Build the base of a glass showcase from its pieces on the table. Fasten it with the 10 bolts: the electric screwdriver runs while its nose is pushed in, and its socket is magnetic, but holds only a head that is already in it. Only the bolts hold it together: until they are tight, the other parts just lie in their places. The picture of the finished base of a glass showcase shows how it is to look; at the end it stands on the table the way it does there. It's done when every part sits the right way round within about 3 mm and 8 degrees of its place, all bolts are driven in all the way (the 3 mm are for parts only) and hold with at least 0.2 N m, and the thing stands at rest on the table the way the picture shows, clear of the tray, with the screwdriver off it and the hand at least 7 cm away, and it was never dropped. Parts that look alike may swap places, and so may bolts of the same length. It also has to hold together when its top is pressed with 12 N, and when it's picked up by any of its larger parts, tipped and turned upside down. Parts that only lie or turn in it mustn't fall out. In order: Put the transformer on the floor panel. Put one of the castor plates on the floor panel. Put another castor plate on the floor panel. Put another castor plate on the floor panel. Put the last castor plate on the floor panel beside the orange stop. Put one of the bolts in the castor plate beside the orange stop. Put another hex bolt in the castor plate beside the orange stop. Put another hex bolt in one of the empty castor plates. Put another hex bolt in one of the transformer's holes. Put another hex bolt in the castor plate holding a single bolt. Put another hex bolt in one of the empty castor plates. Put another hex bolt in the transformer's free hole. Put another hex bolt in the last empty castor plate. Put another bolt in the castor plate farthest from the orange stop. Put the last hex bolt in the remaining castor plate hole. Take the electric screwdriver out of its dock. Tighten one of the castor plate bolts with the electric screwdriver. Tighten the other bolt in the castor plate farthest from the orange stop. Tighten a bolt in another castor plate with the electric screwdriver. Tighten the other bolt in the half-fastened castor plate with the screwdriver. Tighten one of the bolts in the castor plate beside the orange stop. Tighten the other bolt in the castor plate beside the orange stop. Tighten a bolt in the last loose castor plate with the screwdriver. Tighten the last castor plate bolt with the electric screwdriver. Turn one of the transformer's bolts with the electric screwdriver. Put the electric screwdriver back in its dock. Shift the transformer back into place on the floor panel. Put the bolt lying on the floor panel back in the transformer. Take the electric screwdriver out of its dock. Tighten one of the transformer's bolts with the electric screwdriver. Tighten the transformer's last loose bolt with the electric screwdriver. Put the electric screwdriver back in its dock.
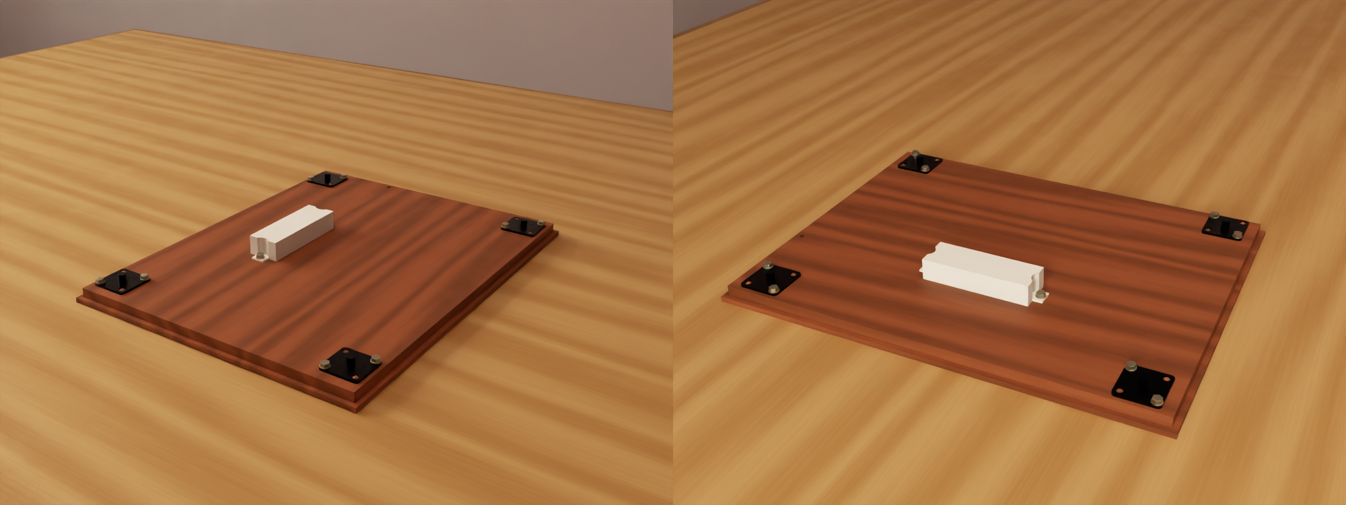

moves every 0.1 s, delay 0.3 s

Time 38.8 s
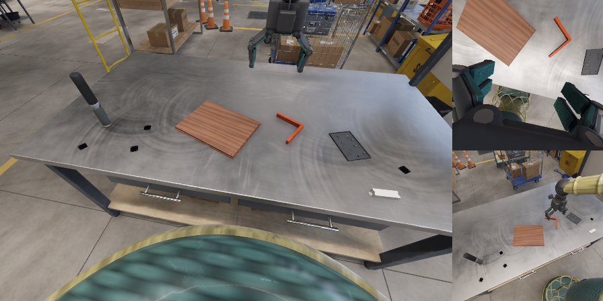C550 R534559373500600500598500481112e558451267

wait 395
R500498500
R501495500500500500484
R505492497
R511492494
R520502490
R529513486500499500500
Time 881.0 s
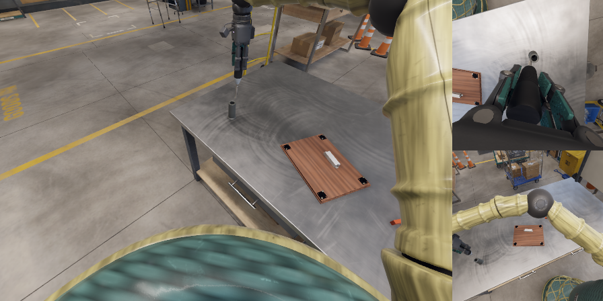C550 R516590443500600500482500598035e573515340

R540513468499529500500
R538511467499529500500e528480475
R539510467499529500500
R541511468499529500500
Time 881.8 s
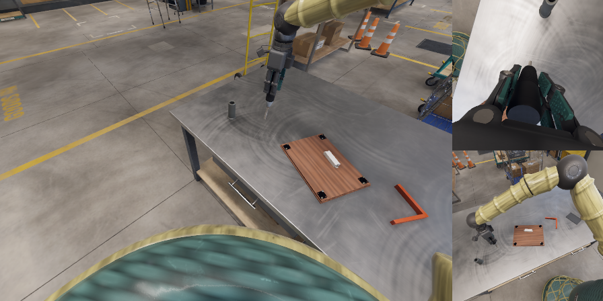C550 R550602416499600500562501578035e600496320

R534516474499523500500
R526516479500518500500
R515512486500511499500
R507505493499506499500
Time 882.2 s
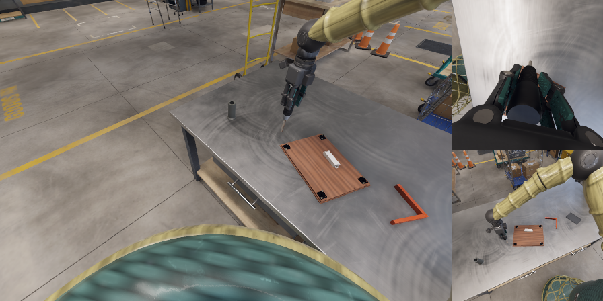C550 R568610402499600500589501546035e607489310

R502499498
R501498499500500500500
hold
hold
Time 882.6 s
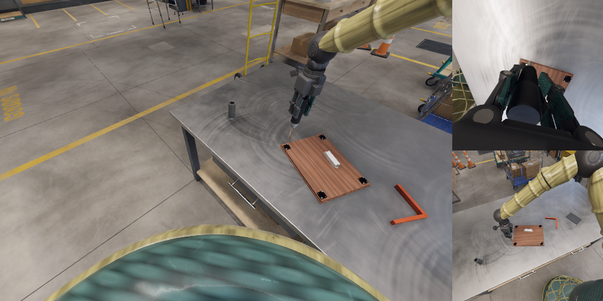C550 R574614397500600500595500532035e609487306

R499499500
hold
hold
hold
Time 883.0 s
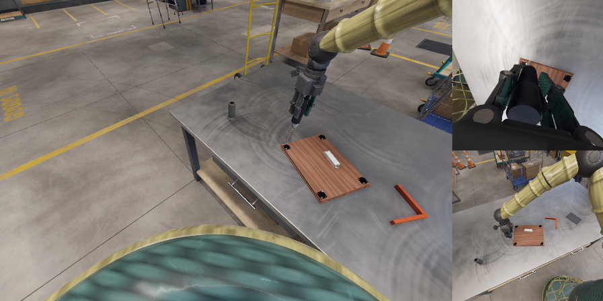C550 R574614397500600500595500532035e609487306

hold
R499498500
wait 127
R500499498499500500500
R500499497498500501500
R500499497
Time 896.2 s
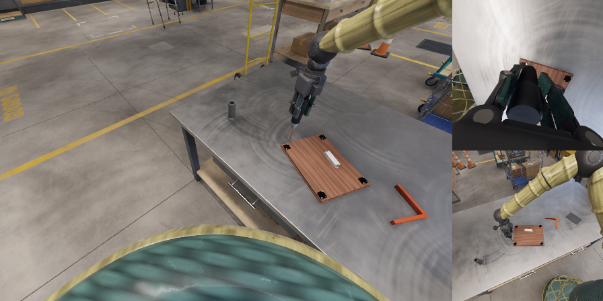C550 R574614397500600500595500533035e609487306

R500500498499500501500
R499501497498500501500
R499503497
R499503498498500501500
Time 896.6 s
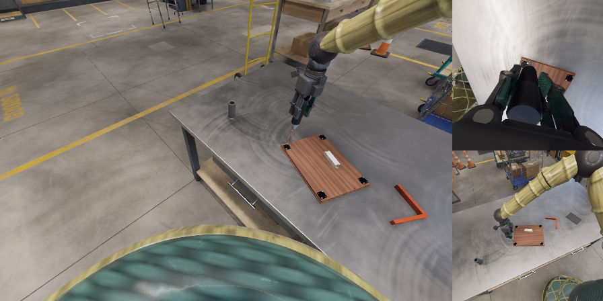C550 R574615396499600498595502533035e610487306

R499502498
R500502499
R500502499499500500500e504504502
R500502499
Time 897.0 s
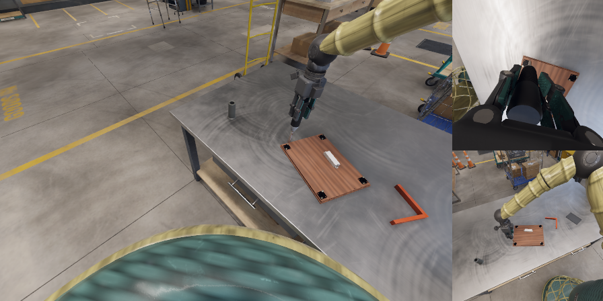C550 R574616395497600495594505532035e611489307

R500502500
R499501500
R499501499
hold
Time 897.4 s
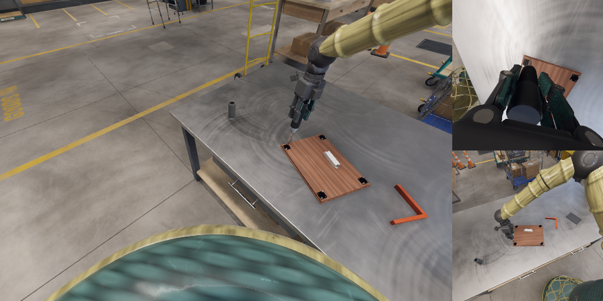C550 R574618395497600494594505532035e612490308

R501501500
R501502500
hold
R500502500
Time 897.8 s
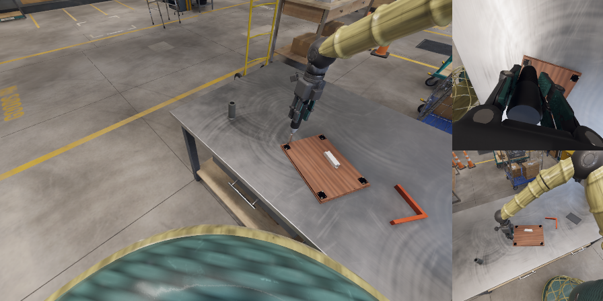C550 R574618395497600494594505532035e612491308

hold
R501503500
hold
R500503500
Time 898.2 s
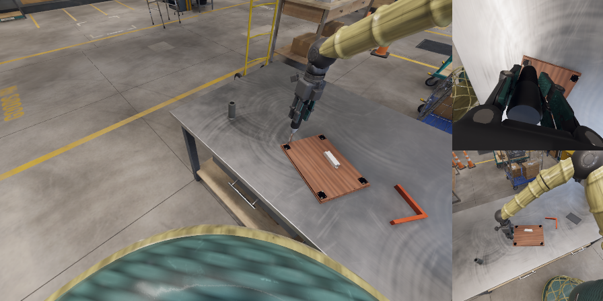C550 R574619395497600494594505532035e613491308

R499504500
R499504500
R499504499
hold
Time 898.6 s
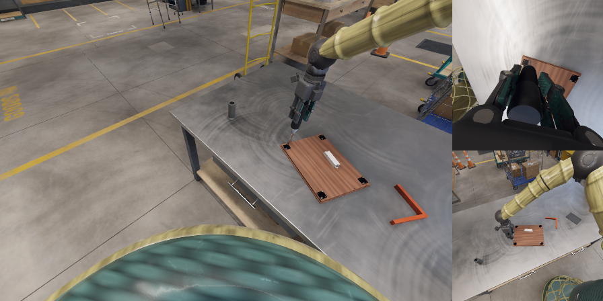C550 R574619395497600495594505532035e613491308

R499503499
hold
R500504499
hold
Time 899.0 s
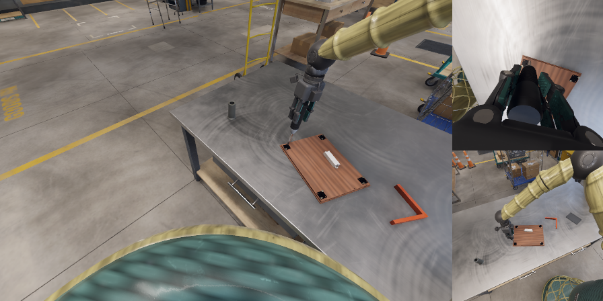C550 R574620395497600495594504532035e612491309

hold
hold
R499504500
hold
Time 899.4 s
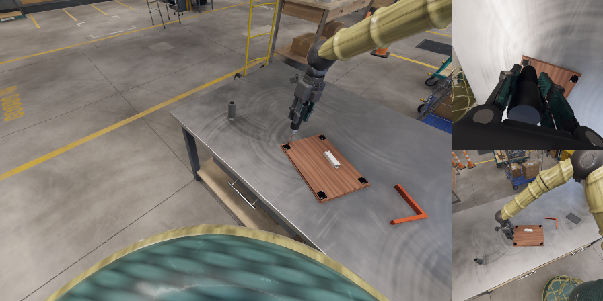C550 R574620395497600495594504532035e612491309

hold
hold
R500504499
hold
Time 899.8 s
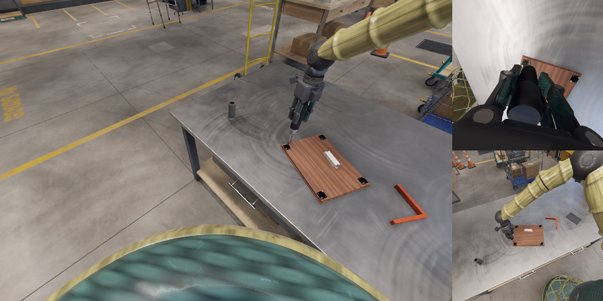C550 R574620395498600494594504532035e612491309

hold
hold
R499503500
hold
